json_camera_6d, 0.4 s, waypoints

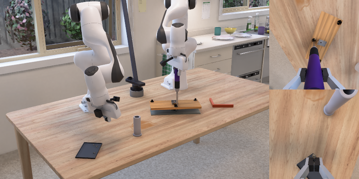R -137 150 1607, 23 86 46, 74 16 -66, 2. L 252 -100 1877, 3 95 31, -36 -28 89, 30. Camera 768, -2 -95 -31
{"right": {"position": [-0.137, 0.150, 1.607], "rotation": [0.635, -0.492, 0.595, 0.738, 0.157, -0.657], "gripper": 0.002}, "left": {"position": [0.252, -0.100, 1.877], "rotation": [-0.933, 0.139, -0.333, -0.360, -0.284, 0.889], "gripper": 0.030}}

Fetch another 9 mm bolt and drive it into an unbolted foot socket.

{"right": {"position": [-0.079, 0.099, 1.669], "rotation": [0.611, -0.606, 0.509, 0.722, 0.163, -0.672], "gripper": 0.000}, "left": {"position": [0.258, -0.100, 1.878], "rotation": [-0.933, 0.130, -0.335, -0.359, -0.288, 0.888], "gripper": 0.000}}
